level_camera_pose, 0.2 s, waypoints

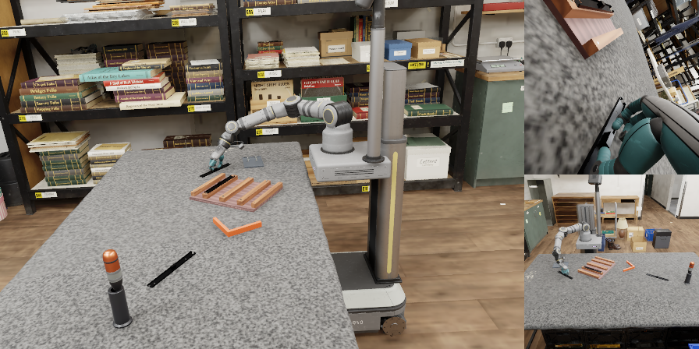R -268 738 1998, -22 97 10, -59 -5 -80, 17, tips 14 19 90, 14 60 91, 5 36 62. Base. Camera 743, -2 36 93, 100 6 0
R433684750478597510441495420017t500500500i500500500m500500500 B500500500

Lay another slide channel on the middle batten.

R433685750478597510441495420018t500499500
